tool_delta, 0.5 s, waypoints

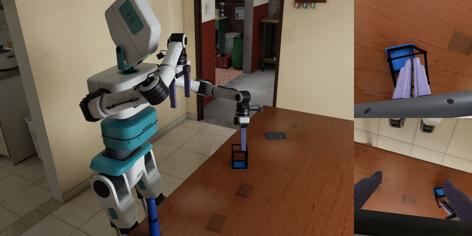R -10 525 1359, 0 100 0, 45 0 89, 128. L 289 835 1445, -2 96 -27, -8 -27 -96, 4. Base. Camera 1700, -2 41 91, 100 5 0

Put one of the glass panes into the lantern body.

L501500499482500500519 B500500500
